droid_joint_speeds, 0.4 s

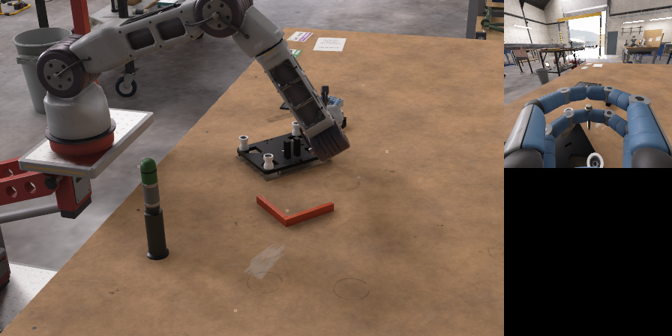R joints -2 63 85 75 95 -59, 841 265 144, -31 95 -7, 95 31 -1, 0, tips 18 -7 130, 18 5 129, -18 7 129, -18 -5 130. Torso joints 380. Base. Camera 1272 -1524 928, -29 84 -46, 95 31 -4

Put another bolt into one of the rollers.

[0.10, 0.20, -0.22, -0.03, 0.13, -0.01, 1.00, 0.000, 0.000, 0.000, 0.000, 0.000, 0.000, 0.000, 0.000, 0.000, 0.000, 0.000, 0.000, 0.000, 0.000, 0.000, 0.000]
